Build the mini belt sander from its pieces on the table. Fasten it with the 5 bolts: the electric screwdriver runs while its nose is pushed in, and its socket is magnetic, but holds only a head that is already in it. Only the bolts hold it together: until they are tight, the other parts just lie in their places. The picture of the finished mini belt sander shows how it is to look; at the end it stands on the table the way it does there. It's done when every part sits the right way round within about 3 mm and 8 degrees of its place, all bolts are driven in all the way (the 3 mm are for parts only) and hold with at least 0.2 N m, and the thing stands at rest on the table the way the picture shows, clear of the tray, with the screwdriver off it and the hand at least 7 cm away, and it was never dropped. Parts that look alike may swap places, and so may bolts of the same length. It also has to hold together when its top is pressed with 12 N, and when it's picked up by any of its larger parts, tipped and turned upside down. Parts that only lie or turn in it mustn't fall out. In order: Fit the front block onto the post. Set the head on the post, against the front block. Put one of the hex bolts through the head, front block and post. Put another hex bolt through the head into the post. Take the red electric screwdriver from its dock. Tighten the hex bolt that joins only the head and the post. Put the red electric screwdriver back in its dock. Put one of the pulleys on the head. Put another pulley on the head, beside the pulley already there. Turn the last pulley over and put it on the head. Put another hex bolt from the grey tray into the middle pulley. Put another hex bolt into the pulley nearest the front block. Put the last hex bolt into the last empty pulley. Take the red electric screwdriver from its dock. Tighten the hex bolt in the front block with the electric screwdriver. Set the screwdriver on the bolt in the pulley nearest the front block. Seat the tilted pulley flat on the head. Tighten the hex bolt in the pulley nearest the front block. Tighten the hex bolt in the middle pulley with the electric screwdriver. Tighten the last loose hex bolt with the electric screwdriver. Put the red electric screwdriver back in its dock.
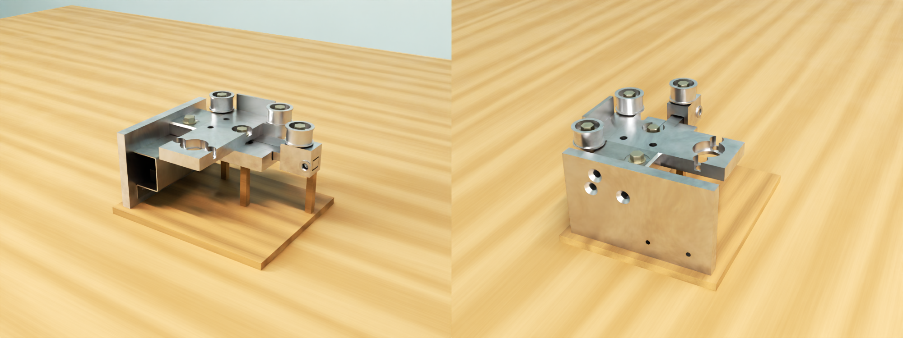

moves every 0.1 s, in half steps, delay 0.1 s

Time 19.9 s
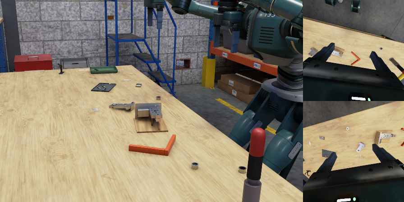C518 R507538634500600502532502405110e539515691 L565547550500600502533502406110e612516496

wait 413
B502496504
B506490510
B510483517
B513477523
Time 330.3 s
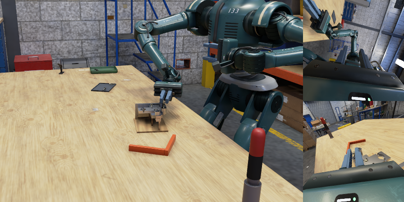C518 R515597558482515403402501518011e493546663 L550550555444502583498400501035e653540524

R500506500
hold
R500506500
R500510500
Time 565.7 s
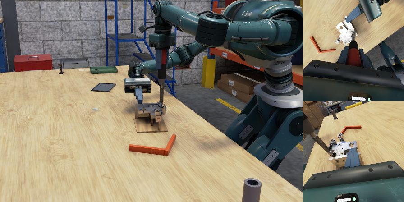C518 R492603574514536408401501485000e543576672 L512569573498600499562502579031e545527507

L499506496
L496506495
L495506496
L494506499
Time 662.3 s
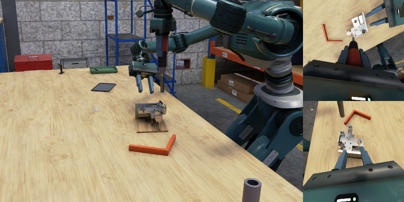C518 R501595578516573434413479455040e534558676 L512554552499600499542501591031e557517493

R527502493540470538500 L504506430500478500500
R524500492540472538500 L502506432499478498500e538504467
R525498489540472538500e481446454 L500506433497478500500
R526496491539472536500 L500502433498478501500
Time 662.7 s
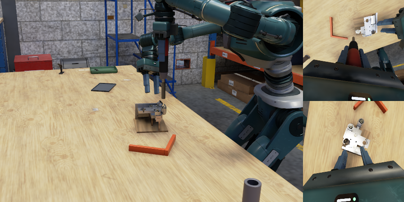C518 R506596576505591460431474432040e529548668 L512556538500600499526501596031e565518486

R526492491540470538500 L501500434501478502500
R525496489540470538500 L502504439500480500500
R523494488540470538500 L501502450500484500500
R523494491539472536500 L500500460500488500500
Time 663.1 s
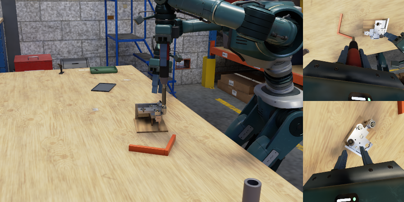C518 R511596575488598484452480415040e528540659 L512557526499600499513501599031e570519482

R520498490536472536500 L502498469500490500500
R516508491532476531500 L502500479
R512518493525482524500e509484448 L499500488498496501500
R508524497
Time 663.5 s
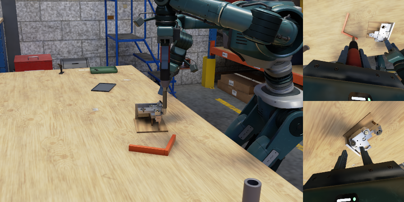C518 R515597573463593506475496403040e529532643 L513557519500600499506501600031e574520480

R502520499502498503500
R500512500500500500500
hold
hold
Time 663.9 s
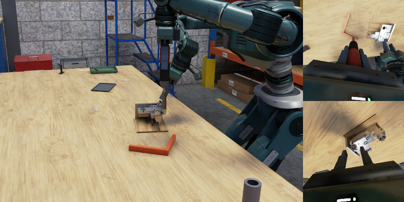C518 R515600573459591508477498403040e529533642 L512557518499600498505502600031e574520480

hold
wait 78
R500502500500498500491
R498512501499496498500
R494520502499494498500
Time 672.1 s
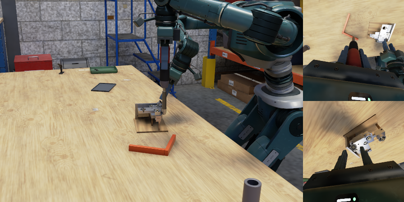C518 R515601573459591508478498403035e529533642 L512557518499600498505502600031e574520480

R491522502
R491522502500498500500
R494518499499498498500
R496514498
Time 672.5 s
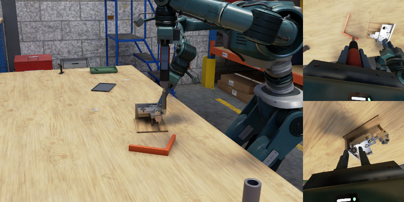C518 R514606573460592506480498402031e529536643 L512557518499600498505502600031e574520480

R497506500
hold
R500500500501500502469
R500500500
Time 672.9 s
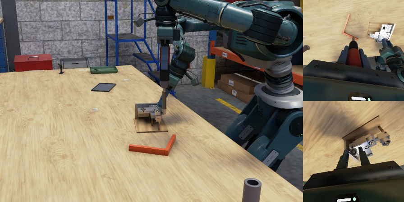C518 R513607573460592506481498402028e529537643 L512557518499600498505502600031e574520480

R500500500500500500500
hold
hold
hold
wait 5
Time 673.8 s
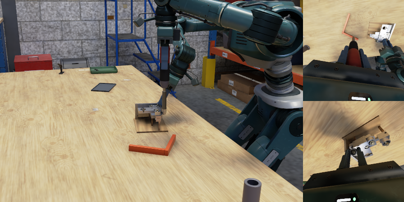C518 R513607573460592506481498402021e529537643 L512557518499600498505502600031e574520480

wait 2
R500496500
R501488502
R501482502499502498500
R501478502495506494500
R501482502493512488500
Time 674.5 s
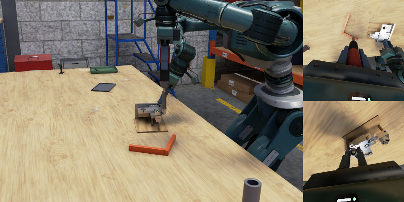C518 R513605573460592506480498402021e529536644 L512557518499600498505502600031e574520480

R501492502490518480500
R503500500488522477500
R501502502487524475500e499512516
R503502500487522475500
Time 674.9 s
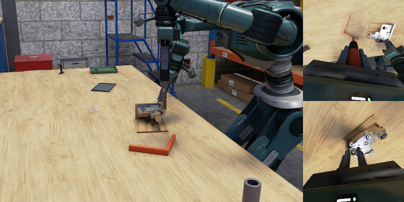C518 R514602573475597503466494406021e529538647 L512557518499600498505502600031e574520480

R503500500487522475500
R503502500487522475500
R501498502487524475500
R503500500487522475500
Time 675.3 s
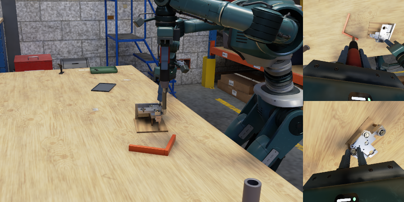C518 R514602573491600497452493412021e529541650 L512557518499600498505502600031e574519479

R502498499488522477500
R502498499488522477500
R502496499487524475500
R503498500487524475500
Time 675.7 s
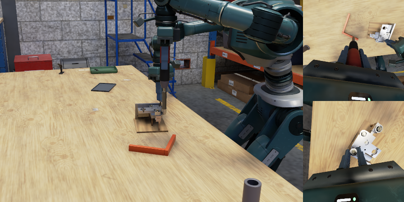C518 R515601572509599487436495423021e529546654 L512557518499600498505502600031e574519479

R500498500487522475500
R502500499489518478500
R500504500492514486500
R500508500495508494500
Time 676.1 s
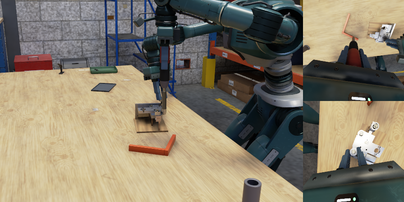C518 R515601572521595477426500433021e530549656 L512557518499600498505502600031e574519479

hold
hold
R501500502500500500500
hold
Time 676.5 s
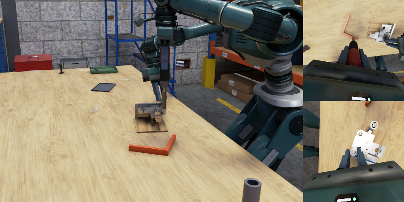C518 R515602572523594474423501436021e530550657 L512557518499600498505502600031e574519479

hold
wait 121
R500502500502500499500
R499504498503500500500
R500506497
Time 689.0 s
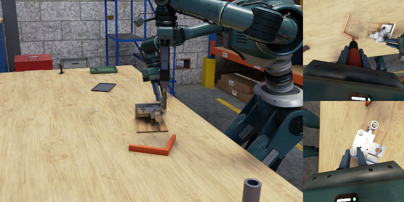C518 R515602572524594475423502436021e530550657 L512557518499600498505502600031e574519479

R500506500
R501506502
R501506502
R500506500
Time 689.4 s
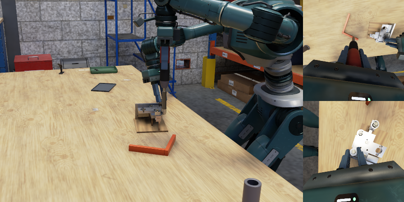C518 R515603572523594475423502436021e530551656 L512557518499600498505502600031e574519479

R500506500
R500506500
R502508499
R500508500
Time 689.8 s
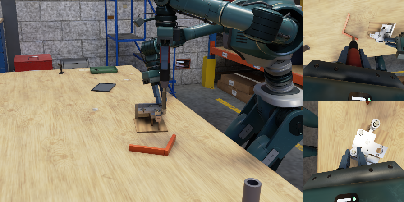C518 R515604572523594475423502436021e530552656 L512557518499600498505502600031e574519479

R500508500
hold
R500502500
hold
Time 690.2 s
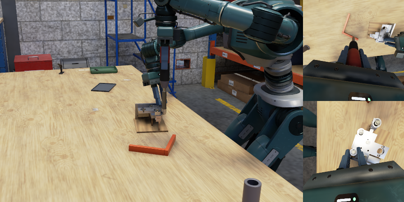C518 R515606572523594475423502436021e531552656 L512557518499600498505502600031e574519479

hold
hold
hold
hold
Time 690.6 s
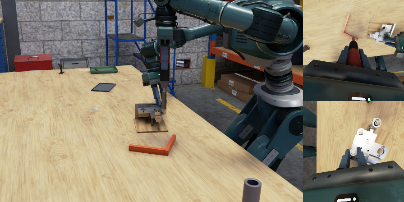C518 R515606572523594475423502436021e531552656 L512557518499600498505502600031e574519479

hold
hold
hold
hold
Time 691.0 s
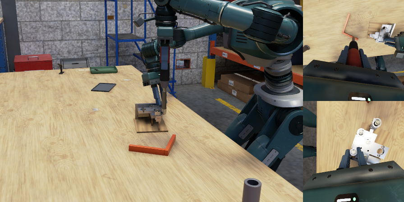C518 R515606572523594475423502436021e531552656 L512557518499600498505502600031e574519479

hold
hold
hold
hold
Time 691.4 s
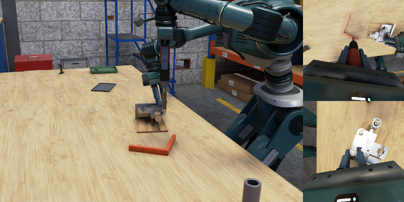C518 R515606572523594475423502436021e531552656 L512557518499600498505502600031e574519479

hold
hold
hold
hold
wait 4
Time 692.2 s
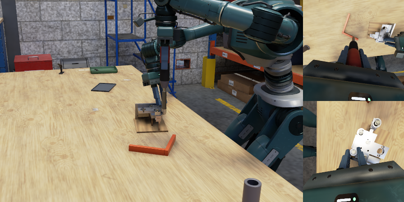C518 R515606572523594475423502436021e531552656 L512557518499600498505502600031e574519479

hold
hold
hold
hold
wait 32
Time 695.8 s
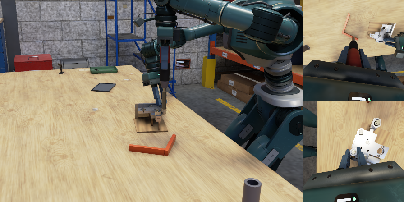C518 R515606572523594475423502436021e531552656 L512557518499600498505502600031e574519479

hold
hold
hold
hold
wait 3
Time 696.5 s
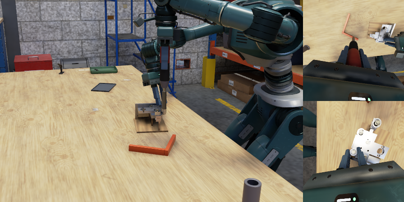C518 R515606572523594475423502436021e531552656 L512557518499600498505502600031e574519479

hold
hold
hold
hold
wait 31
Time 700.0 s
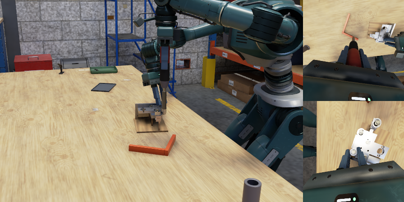C518 R515606572523594475423502436021e531552656 L512557518499600498505502600031e574519479

hold
hold
hold
hold
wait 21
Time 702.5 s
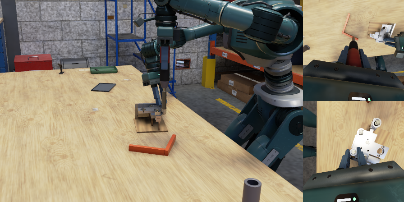C518 R515606572523594475423502436021e531552656 L512557518499600498505502600031e574519479

hold
hold
hold
hold
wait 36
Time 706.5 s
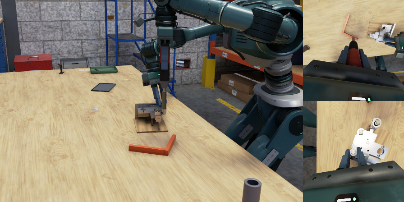C518 R515606572523594475423502436021e531552656 L512557518499600498505502600031e574519479

hold
hold
hold
hold
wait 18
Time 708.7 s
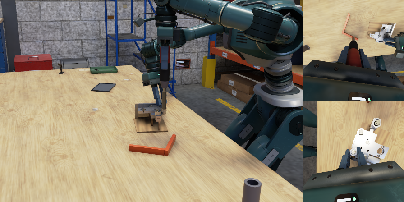C518 R515606572523594475423502436021e531552656 L512557518499600498505502600031e574519479

hold
hold
hold
hold
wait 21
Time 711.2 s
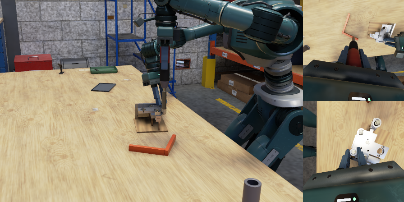C518 R515606572523594475423502436021e531552656 L512557518499600498505502600031e574519479

hold
hold
hold
hold
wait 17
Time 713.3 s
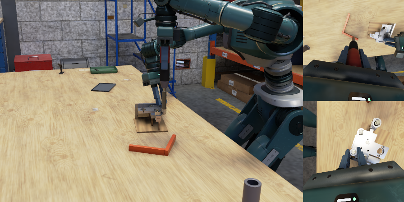C518 R515606572523594475423502436021e531552656 L512557518499600498505502600031e574519479

hold
hold
hold
hold
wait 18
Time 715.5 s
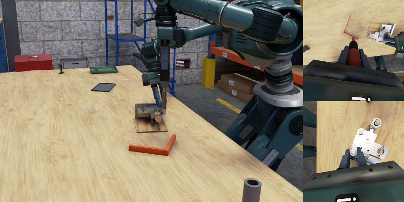C518 R515606572523594475423502436021e531552656 L512557518499600498505502600031e574519479

hold
hold
hold
hold
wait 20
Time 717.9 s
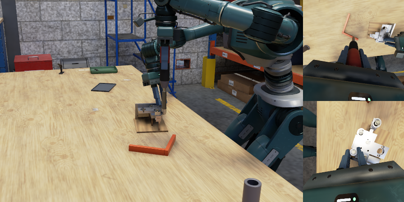C518 R515606572523594475423502436021e531552656 L512557518499600498505502600031e574519479

hold
hold
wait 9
R500500500500500500514
R500500500500500500508
